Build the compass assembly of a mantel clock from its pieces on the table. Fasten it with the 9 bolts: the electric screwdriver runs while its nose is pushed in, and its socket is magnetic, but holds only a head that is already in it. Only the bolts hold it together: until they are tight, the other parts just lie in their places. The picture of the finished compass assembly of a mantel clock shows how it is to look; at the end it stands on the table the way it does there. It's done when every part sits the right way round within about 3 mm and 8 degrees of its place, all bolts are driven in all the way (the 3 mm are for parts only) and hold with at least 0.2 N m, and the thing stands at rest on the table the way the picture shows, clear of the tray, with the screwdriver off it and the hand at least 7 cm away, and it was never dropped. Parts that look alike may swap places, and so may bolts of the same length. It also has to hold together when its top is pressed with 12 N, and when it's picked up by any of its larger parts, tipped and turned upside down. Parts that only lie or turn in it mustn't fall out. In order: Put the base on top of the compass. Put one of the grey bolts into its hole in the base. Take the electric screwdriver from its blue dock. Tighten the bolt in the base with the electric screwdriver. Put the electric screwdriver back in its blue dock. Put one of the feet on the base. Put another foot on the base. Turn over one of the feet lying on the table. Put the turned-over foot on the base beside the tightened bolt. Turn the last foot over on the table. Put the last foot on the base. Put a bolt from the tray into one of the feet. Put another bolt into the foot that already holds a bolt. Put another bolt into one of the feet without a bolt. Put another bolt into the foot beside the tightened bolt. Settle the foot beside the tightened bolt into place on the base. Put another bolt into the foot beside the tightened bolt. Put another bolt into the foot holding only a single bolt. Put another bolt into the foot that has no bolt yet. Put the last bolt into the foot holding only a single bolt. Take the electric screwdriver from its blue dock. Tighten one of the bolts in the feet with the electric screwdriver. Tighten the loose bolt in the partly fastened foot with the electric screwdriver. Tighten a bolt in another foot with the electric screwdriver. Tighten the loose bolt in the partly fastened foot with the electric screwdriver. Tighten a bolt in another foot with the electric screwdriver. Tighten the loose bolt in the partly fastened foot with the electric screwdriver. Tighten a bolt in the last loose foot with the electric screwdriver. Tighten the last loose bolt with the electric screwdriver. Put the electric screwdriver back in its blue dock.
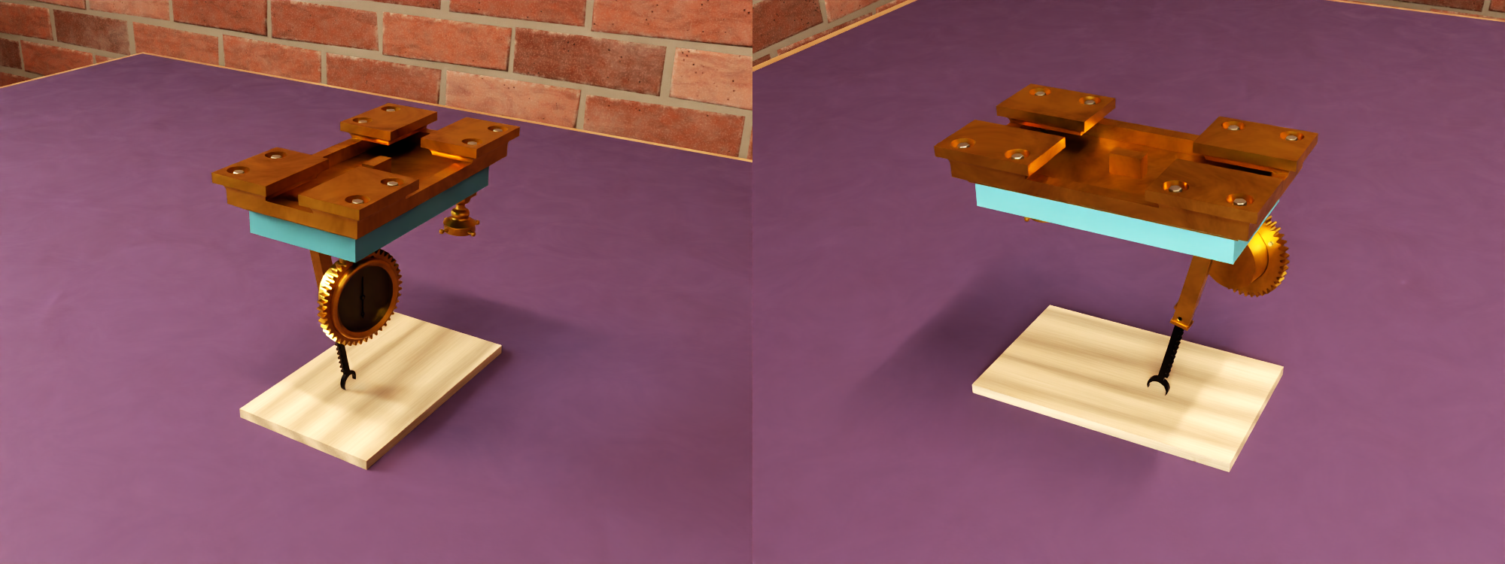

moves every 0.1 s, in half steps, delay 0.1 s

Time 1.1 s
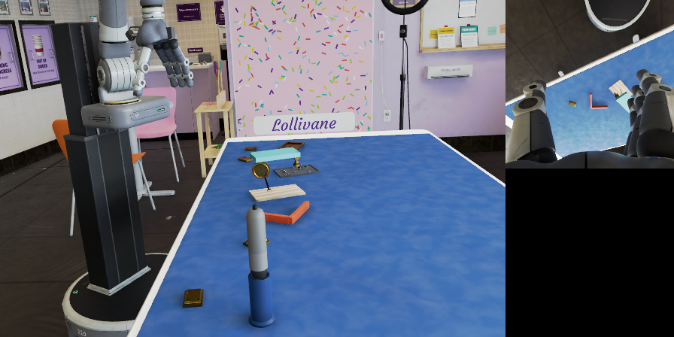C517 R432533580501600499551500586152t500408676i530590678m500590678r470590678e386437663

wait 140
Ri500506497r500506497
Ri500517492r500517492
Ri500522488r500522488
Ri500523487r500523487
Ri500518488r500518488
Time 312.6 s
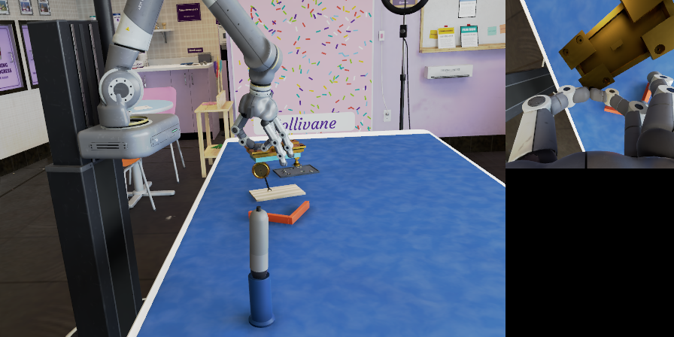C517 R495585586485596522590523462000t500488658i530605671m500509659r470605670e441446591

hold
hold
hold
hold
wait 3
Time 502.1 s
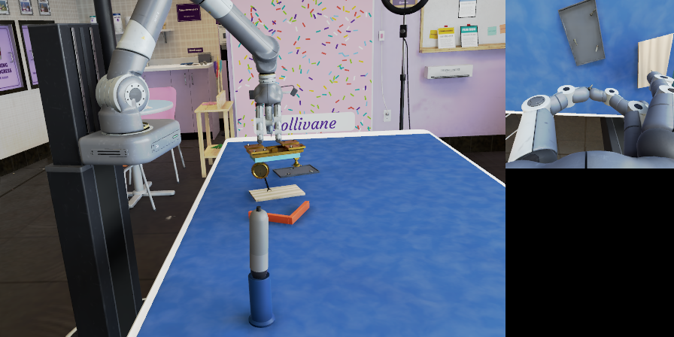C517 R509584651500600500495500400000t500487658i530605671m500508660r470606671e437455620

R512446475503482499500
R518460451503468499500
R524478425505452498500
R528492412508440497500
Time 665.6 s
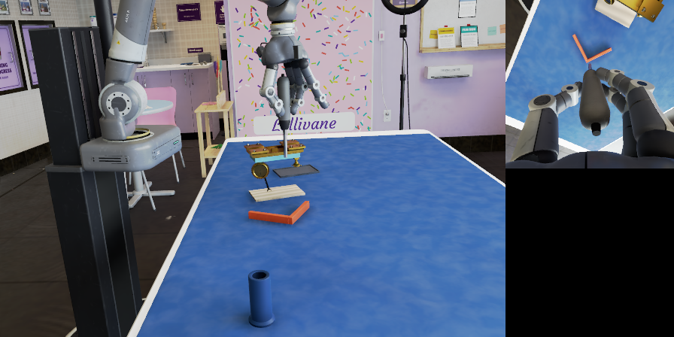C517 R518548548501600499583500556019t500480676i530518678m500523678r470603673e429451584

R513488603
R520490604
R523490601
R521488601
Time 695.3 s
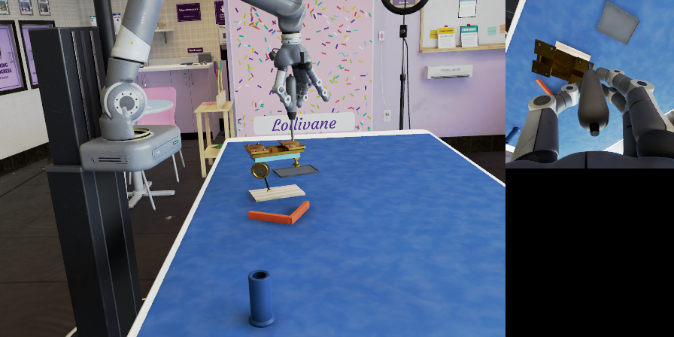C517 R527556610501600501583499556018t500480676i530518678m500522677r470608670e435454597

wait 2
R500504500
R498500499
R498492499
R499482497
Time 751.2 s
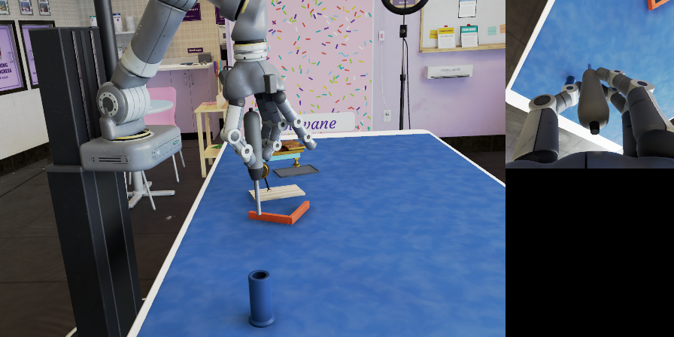C517 R498558458502600503583497556017t500480676i530518678m500520677r470608670e457476543

R498510402
R498510411
R496506419
R497502430
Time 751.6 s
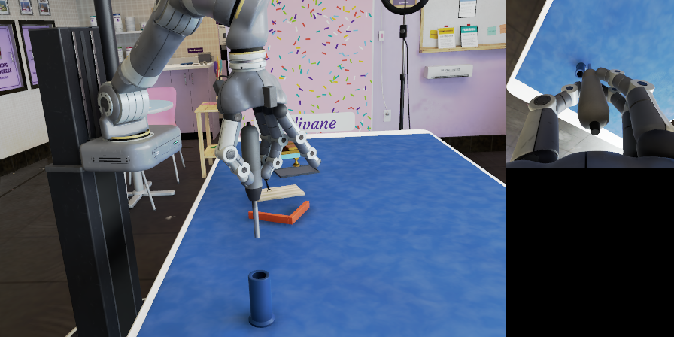C517 R497560437502600503583497556017t500480676i530518678m500520677r470608670e457493524

R498512453
R498524475m500482493
R502516492
hold
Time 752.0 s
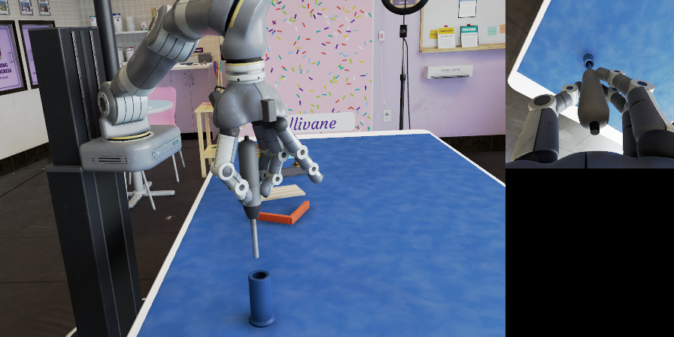C517 R496564428502600503583497556017t500480676i530518678m500520677r470608670e455501516

hold
hold
hold
hold
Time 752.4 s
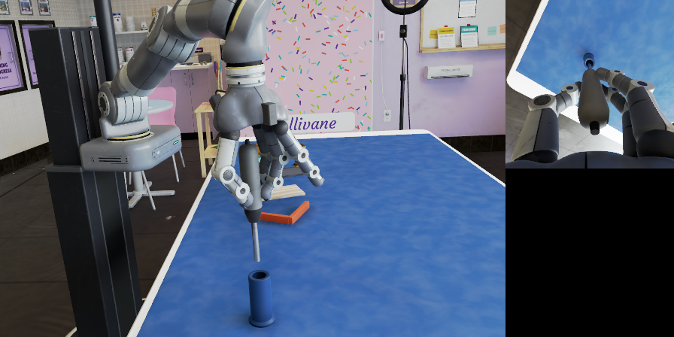C517 R497564428502600502583497556017t500480676i530518678m500520677r470608670e455501517

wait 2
R500498500
R500506500
R503516499
R505528498
R504540495e513514501
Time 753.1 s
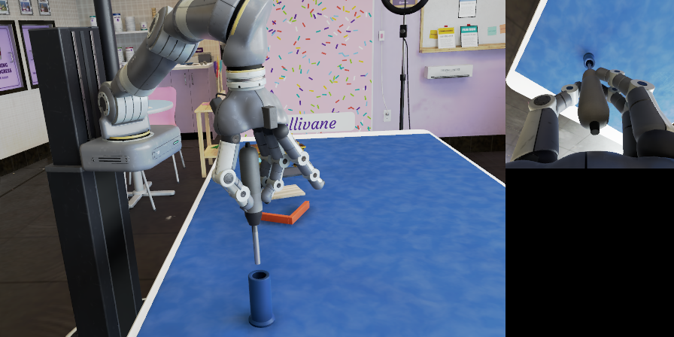C517 R497567428502600502583497556017t500480676i530518678m500520677r470608670e456502516

R503552495
R504560497
R503566499
R502562501
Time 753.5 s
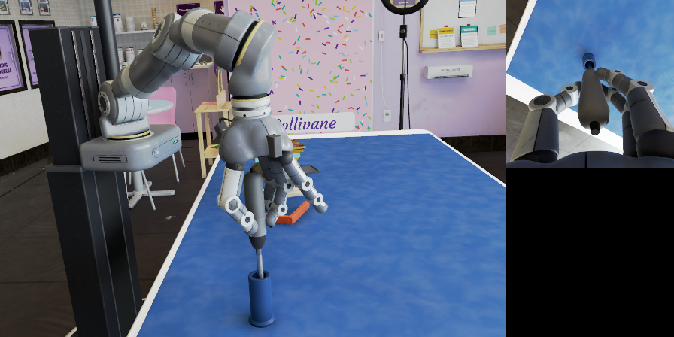C517 R498579427502600502583497556017t500480676i530518678m500520677r470608670e459506516

R502548501
R502530501
R502518501
R502512501
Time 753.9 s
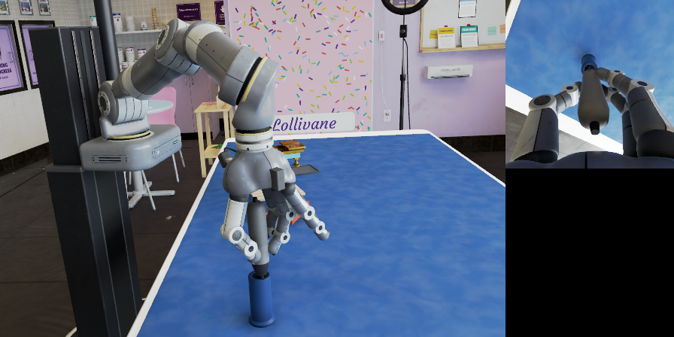C517 R498590427502600502583497556017t500480676i530518678m500520677r470608670e460508516

R500512500
R500516500
R499518502
hold
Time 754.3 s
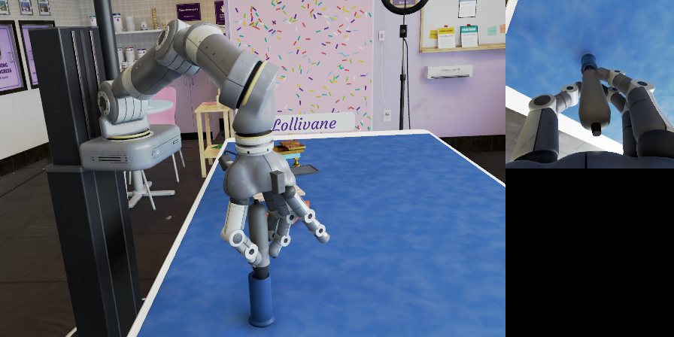C517 R498590427502600502583497556016t500480675i530518677m500520677r470608670e460508516

hold
Ri500482493
hold
R500512500
R500506500
R497498501
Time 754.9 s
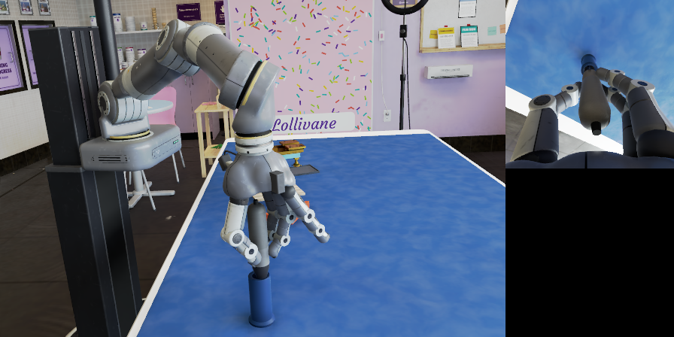C517 R498590427502600502583497556016t500480675i530518677m500520677r470608670e460509516

R496488503
R496480503
R497476501
R498484499
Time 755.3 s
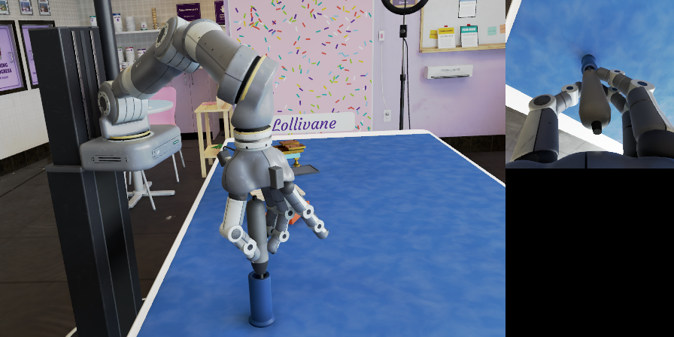C517 R498587427502600502583497556016t500480675i530518678m500520677r470608670e459506516

hold
hold
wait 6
R499500502
R498506504
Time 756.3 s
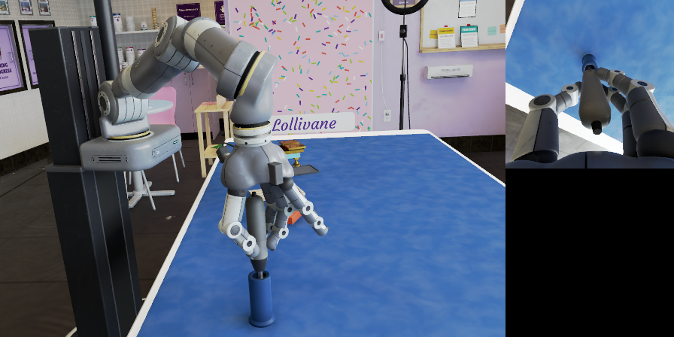C517 R498586427502600502583497556016t500480675i530518678m500520677r470608670e459506516

R498510504
R499512502
R500512500
R500514500
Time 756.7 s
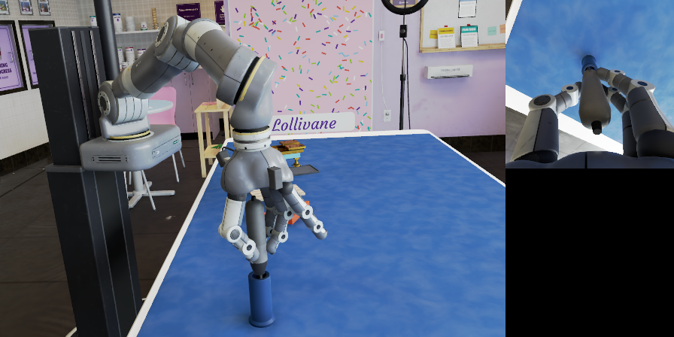C517 R498589427502600502583497556016t500480675i530518678m500520677r470608670e460507516

R500512500
R500510500
R502506501
hold
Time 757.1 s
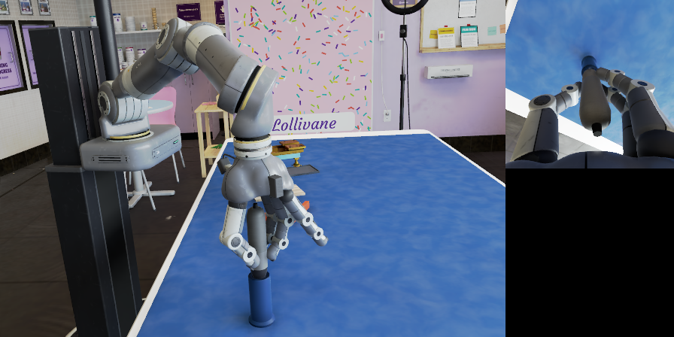C517 R498592427502600502583497556016t500480675i530518677m500520677r470608670e460508516

hold
R501500498
hold
R501502498t500513495i500489496m500489496
Rt500502499i500498499m500498499
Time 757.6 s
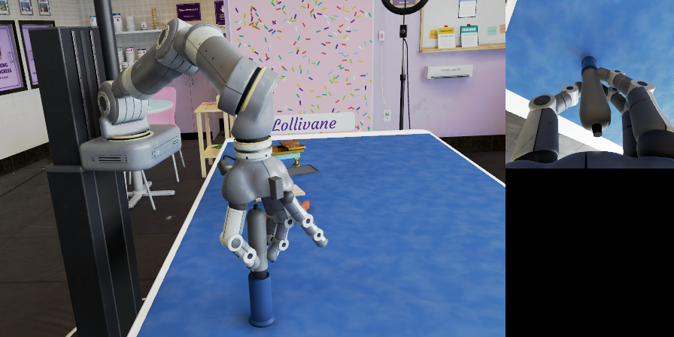C517 R498592427502600502583497556017t500480675i530518677m500520677r470608670e460508516

Rt500499500i500501500m500501500
Rt500498500i500502500m500503500
Rt500497500i500504500m500503500
Rt500493500i500507500m500506500r500503498
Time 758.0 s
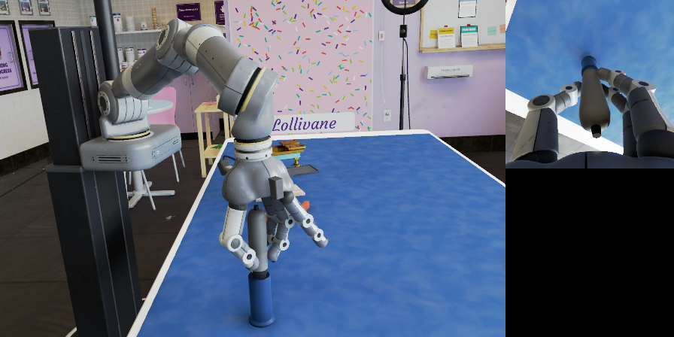C517 R498592427502600502583497556022t500478676i530520677m500523677r470608670e460508516

Rt500482499i500517500m500516500r500508494
Rt500479500i500524500m500519501r500511492
Rt500484500i500516500m500513500r500508494
Ri500507500m500506500r500506495
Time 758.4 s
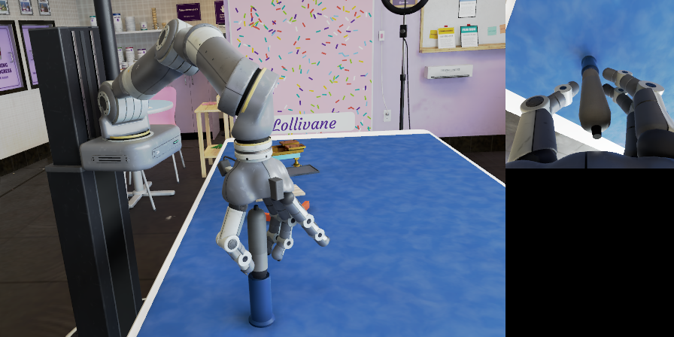C517 R498592427502600502583497556057t500460676i530541678m500540678r470615665e460508516

Rr500505496
Rr500505496
hold
Rr500505496
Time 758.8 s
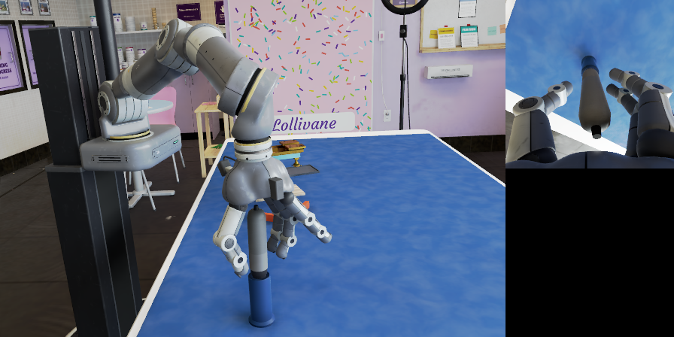C517 R498592427502600502583497556061t500457676i530542678m500541678r470619662e460508516

Rr500504496
hold
Rr500504496
R499498502
R499490502
R499476502
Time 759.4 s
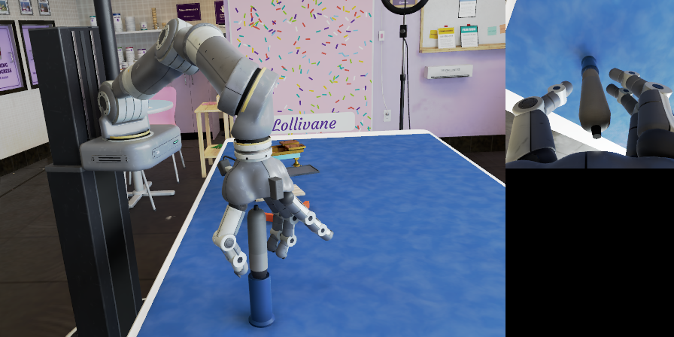C517 R498592427502600502583497556061t500456676i530542678m500541678r470621660e460507516

R497452501e497488505
R495432502
R496420503r500505496
R497414501
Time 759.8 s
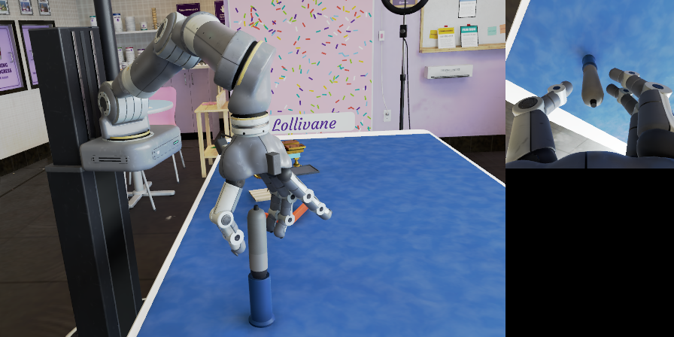C517 R497578428502600502583497556061t500456676i530542678m500541678r470622660e458503518

R497420501r500503497
R500430500
R500450500
R500472500
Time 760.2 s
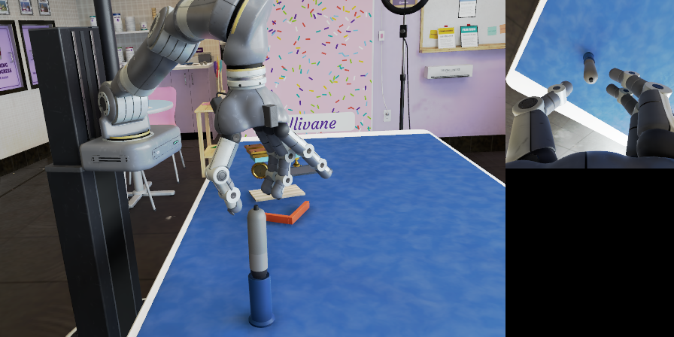C517 R497562428502600502583497556061t500456676i530542678m500541678r470625657e455502516

R502490501
hold
hold
R498500499
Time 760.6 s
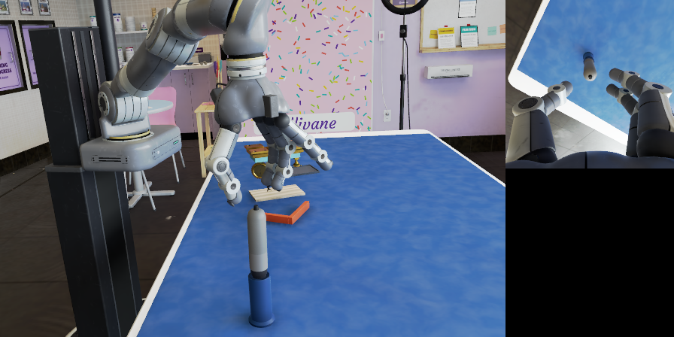C517 R497561428502600502583497556061t500456676i530542678m500541678r470625657e455502516

hold
hold
hold
hold
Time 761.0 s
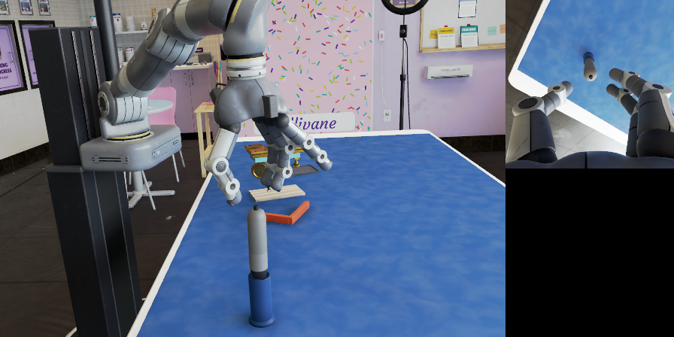C517 R497561428502600502583497556061t500456676i530542678m500541678r470625657e455502515

hold
hold
hold
hold
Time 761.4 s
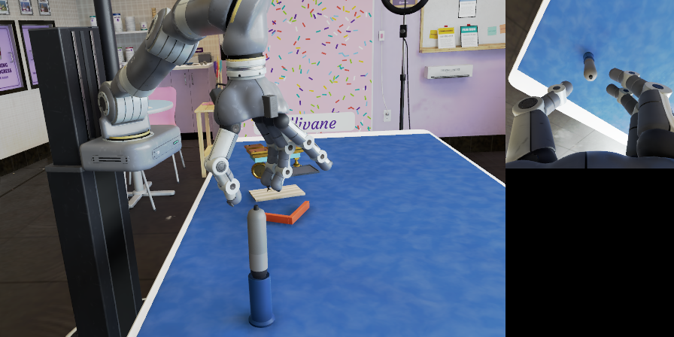C517 R497561428502600502583497556061t500456676i530542678m500541678r470625657e455502515

done
